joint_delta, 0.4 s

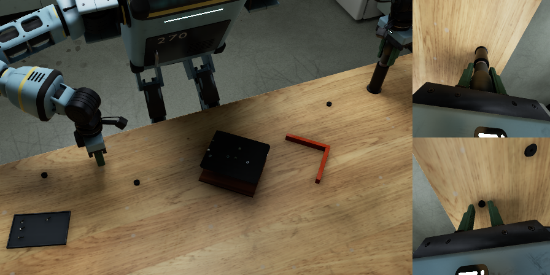R joints 94 83 -82 137 -105 80 -35, 332 -350 32, 0 0 -100, 100 1 0, 30. L joints 120 101 -87 110 -90 92 -76, 345 568 135, 0 1 -100, -100 -8 0, 35. Torso joints 357. Camera 1156 -321 1022, -61 22 -77, 35 94 -1

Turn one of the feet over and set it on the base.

R487493493494478491505500 L501500501499503502500465
